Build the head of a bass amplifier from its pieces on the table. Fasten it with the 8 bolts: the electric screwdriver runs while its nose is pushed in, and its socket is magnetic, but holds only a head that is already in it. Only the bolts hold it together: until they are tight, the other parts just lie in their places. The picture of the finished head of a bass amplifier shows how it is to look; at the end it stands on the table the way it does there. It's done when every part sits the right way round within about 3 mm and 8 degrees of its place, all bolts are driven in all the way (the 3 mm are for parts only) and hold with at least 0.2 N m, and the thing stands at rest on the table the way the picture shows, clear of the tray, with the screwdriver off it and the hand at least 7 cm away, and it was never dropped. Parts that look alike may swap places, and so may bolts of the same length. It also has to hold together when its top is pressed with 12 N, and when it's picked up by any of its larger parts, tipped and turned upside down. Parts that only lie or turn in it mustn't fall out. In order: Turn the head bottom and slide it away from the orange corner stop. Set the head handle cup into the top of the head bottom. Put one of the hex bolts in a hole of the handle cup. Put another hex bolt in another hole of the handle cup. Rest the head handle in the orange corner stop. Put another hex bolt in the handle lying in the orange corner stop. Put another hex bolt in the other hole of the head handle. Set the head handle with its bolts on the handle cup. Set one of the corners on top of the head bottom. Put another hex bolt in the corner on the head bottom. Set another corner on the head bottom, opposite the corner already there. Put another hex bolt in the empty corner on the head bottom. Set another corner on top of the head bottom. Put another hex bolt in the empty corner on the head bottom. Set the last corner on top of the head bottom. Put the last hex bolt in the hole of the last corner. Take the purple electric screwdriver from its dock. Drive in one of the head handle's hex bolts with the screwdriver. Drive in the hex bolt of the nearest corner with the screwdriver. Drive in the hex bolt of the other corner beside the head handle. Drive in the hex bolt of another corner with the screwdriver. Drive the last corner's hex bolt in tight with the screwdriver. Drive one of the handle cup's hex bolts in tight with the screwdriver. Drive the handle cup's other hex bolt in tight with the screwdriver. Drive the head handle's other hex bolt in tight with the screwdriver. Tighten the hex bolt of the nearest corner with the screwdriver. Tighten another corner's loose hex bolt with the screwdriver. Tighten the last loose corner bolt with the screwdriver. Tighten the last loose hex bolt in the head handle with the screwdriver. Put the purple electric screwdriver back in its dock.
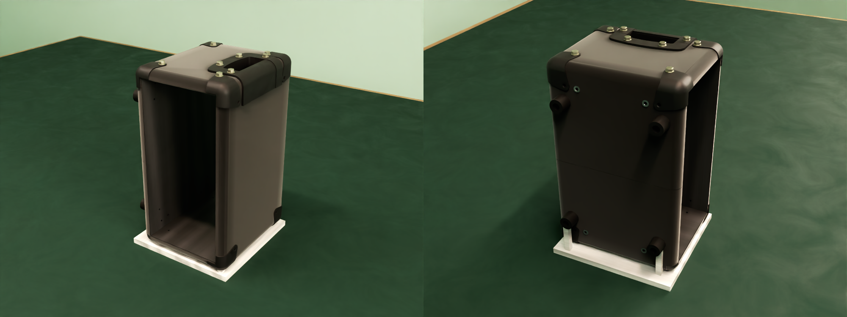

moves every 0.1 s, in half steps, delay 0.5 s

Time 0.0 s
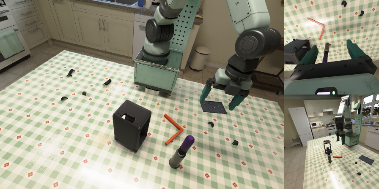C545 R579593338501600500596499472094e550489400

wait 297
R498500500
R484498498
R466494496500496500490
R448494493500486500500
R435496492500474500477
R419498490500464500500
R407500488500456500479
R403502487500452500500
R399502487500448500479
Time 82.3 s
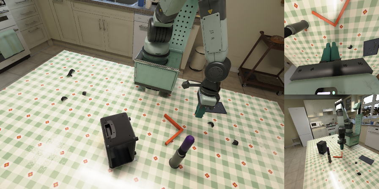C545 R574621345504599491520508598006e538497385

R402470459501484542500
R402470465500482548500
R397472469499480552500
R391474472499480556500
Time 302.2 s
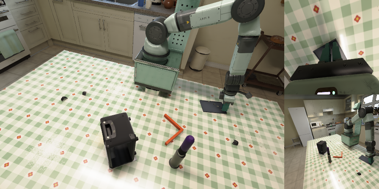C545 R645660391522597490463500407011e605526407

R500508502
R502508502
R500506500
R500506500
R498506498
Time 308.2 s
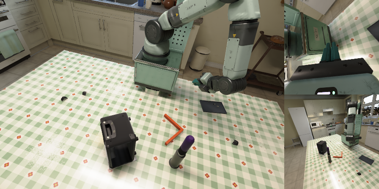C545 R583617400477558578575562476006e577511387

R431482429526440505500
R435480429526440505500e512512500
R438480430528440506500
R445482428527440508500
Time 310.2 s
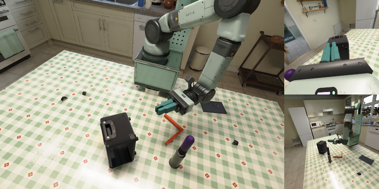C545 R524601331413503451451504587006e577520379

hold
hold
hold
hold
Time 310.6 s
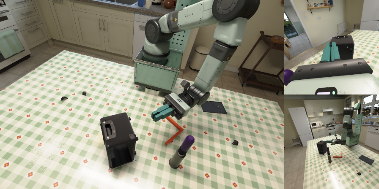C545 R521603326416503446446500584006e576522377

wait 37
R492500499
R478500499
R462500499
R446498499500500502500
R438498498
R436498496
R438498496
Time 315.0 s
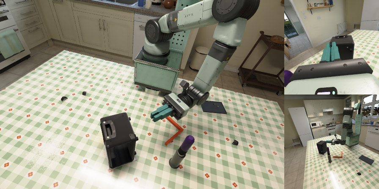C545 R520604326416504446446500584006e576522376

R438500498
R444500499
R456500500
R472500500
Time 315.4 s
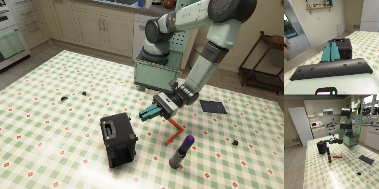C545 R509603326416503446446499584006e571522373

R488500500
hold
hold
hold
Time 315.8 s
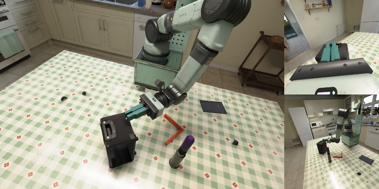C545 R496603325416503446446499584006e565523370

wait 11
R500500498
R506504487
R519510464
R534516442498500500500
R540516439
R529512459
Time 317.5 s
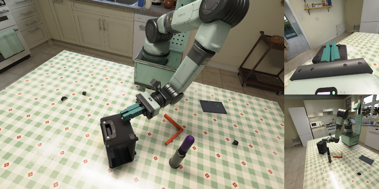C545 R493603326416503446446499584006e563523369

R514504482
hold
hold
hold
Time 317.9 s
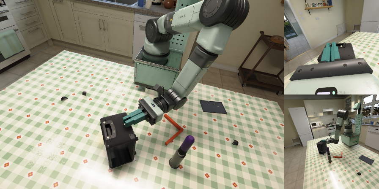C545 R497605318416502446446500584006e564526368

hold
hold
hold
R500502500
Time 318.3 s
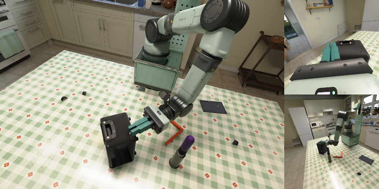C545 R501606313416502446446500584006e566528367

R500504500500500502500
R500508500497500506500
R500506500497500506500
R500504500498500504500
hold
R500500500
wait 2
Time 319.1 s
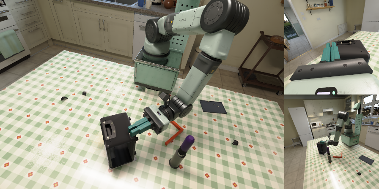C545 R501607313416501446446500584006e566530366

hold
hold
hold
R498500500498500502500
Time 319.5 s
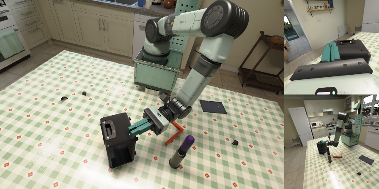C545 R501608313416499446446500584006e567531366

R498502500496500501500
hold
hold
hold
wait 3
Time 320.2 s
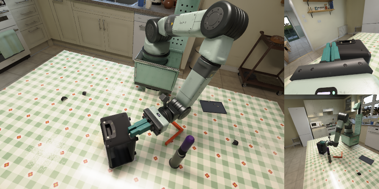C545 R501608313416497446446501584006e567532365

hold
R500500500502500500500
R500504500504500501500
R500506500506500503500
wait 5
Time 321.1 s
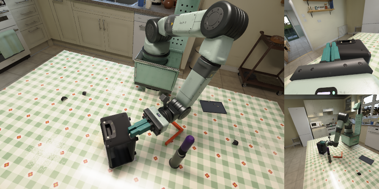C545 R501608313416498446446499584006e567532365

hold
hold
hold
R500500500
R500500500500500500500
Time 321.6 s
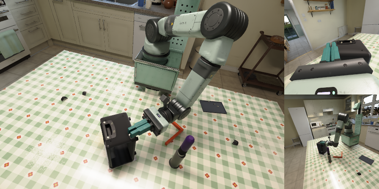C545 R501608313416497446446498584006e567533365

hold
hold
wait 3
R500500500500500500515
R500500500500500500505
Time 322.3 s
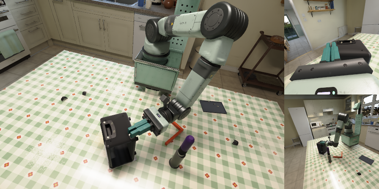C545 R501608313416497446446498584006e567533365

hold
hold
hold
hold
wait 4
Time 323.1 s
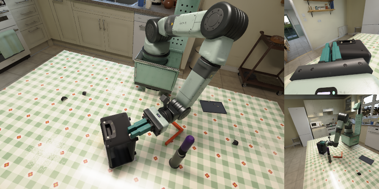C545 R501608313416497446446498584011e567533365

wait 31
R502494502
R507484505
R515472508
R521460509501500496500
R533456510504500486504
R549460512507500475500
R565466514511502461508
R581474516514504453500
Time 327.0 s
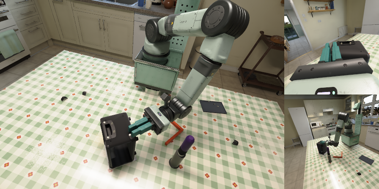C545 R502606313416497446446498584011e567531366

R593484516515506449505
R605496516517508446500
R609508516517512446505
R611516516517514446500
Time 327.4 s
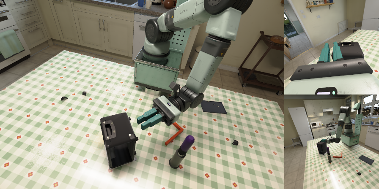C545 R511598316417511446446502584019e567518374

R607522516517516450505
R607526518516518452500
R605532518516520456505
R605538516516524458500
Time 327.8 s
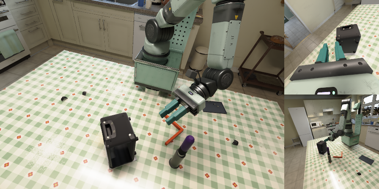C545 R531595319425547453453512587029e561500388

R605544516515524460505
R599544513515524466500
R597548513512526469500
R599552511512526471500
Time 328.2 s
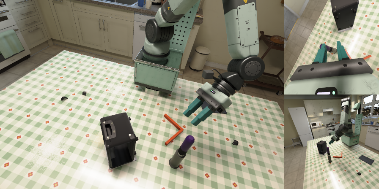C545 R555599323443576468469516594039e557497391

R597554513509526475500
R595554514507526479500
R593554514507526481505
R591554514506528485500
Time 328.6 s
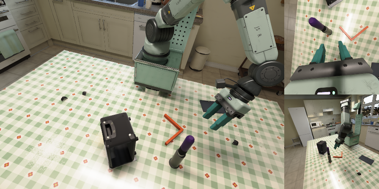C545 R577608326462591485490512599044e558502385

R587558513504528486500
R585564513502526488497
R581566512499526490500
R581566512499526492500
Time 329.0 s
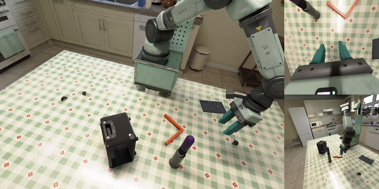C545 R598619329477597497511506599044e564511378

R581568512499528492500
R575572510499528492500
R561572508499524494500
R552568507497520496500
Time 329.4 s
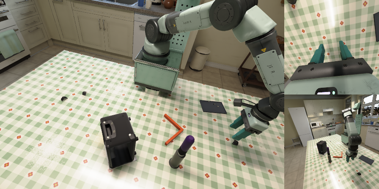C545 R616631332486599503531501595049e573524374

R540556505497516496500
R528544506
R514526502
R506512501500500500500
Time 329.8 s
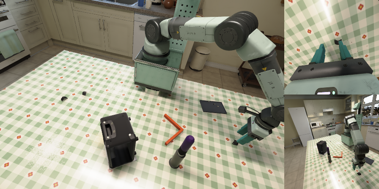C545 R633647334492600505550499587046e584539373

hold
hold
hold
hold
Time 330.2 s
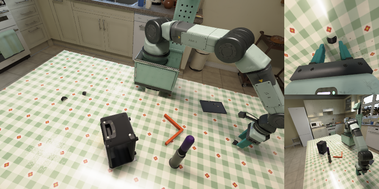C545 R641658336494600505557499582046e590552374

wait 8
R500504500
R502514500
R502526500
R502522500
R502512500
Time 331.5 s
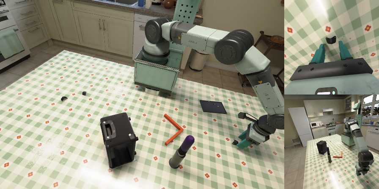C545 R641658335495600505557499582046e591554374

hold
hold
hold
hold
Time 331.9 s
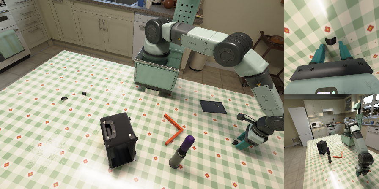C545 R641662335494600505557499582046e591556374

hold
hold
R500502500
R500504500
R500506500
hold
R500502500
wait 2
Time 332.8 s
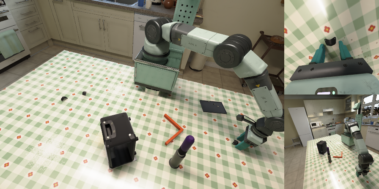C545 R641663335495600505557499582046e592558374

hold
R500502500500500500496
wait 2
R500502500500500500496
hold
R500502500500500500496
hold
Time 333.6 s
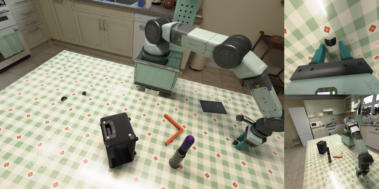C545 R641663335494600505557499582045e592558374

R500502500500500500496
hold
R500502500500500500496
hold
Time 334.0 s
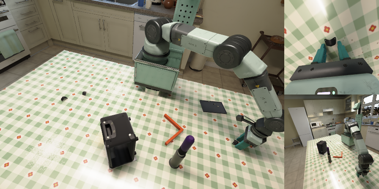C545 R642663335495600505557499582035e592558374

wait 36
R498486500
R498466500500504500500
R495440493494512499500
R487422488488522498500
R474408481484532498500
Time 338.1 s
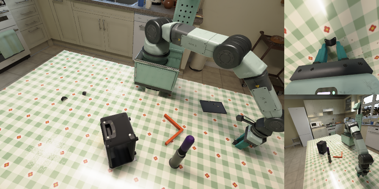C545 R642663335495600504557499582031e592558374

R461406475484536496500
R451412472484536496500
R448410467484538496500
R444418465484538496500
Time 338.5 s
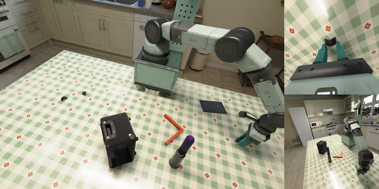C545 R641655335495600502562502578031e591552374

R441428458486538496500
R435434457488538496500
R429434457488538496500
R425438456488540496500
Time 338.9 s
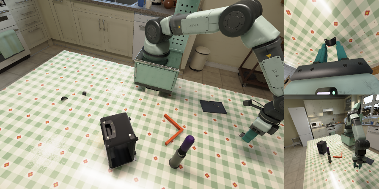C545 R632635329497600491581508559031e586531379

R421444458490540497500
R416446461490542497500
R412446462492544497500
R414452465495544495500
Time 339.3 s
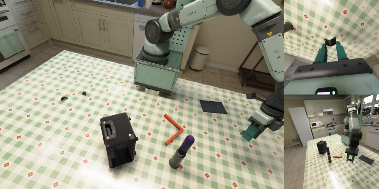C545 R618619320497598481594509532031e579517383

R412456460497544496500
R412460462497546496500
R410464466499546496500
R405468468499548494500
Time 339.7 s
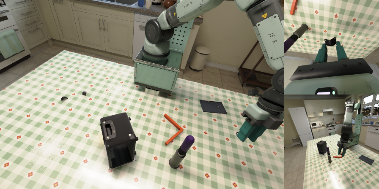C545 R601607312493597476600508502031e572508386

R399472469501550494500
R399476471503552494500
R404480476505552493500
R406482482505554493500
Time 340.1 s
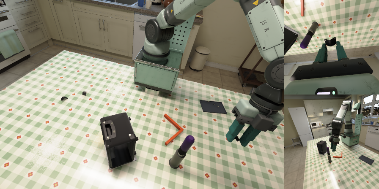C545 R582598304488596476595504468031e565504386

R401486485507554491500
R395490488509556491500
R398494493509556489500
R397496499509558489500
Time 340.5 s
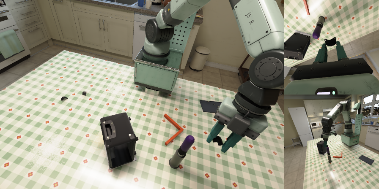C545 R561592297485597483576500435031e558504383

R399498503512558487500
R398500509514558486500
R403502516514556484500
R402504524514558484500
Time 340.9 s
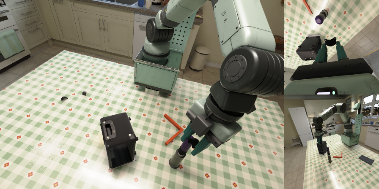C545 R539589294487599494544501410031e550507376

R406508528516558482500
R411514533517556480500
R417522538517556478500
R422524544517554476500
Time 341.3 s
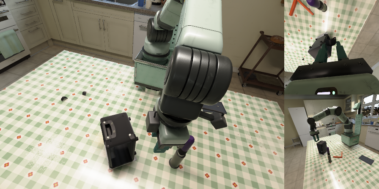C545 R518588296497600507502507400031e538512370

R423526553519554474500
R428530557517552474500
R432536562518552472500
R437536565518550470500
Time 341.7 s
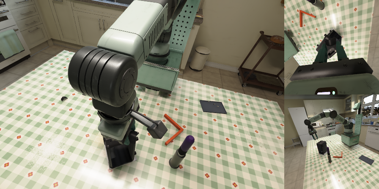C545 R498591302516597516463521410031e522518366

R445534564518548470500
R460534557514542472500
R469536554511536475500
R480536546509526481500
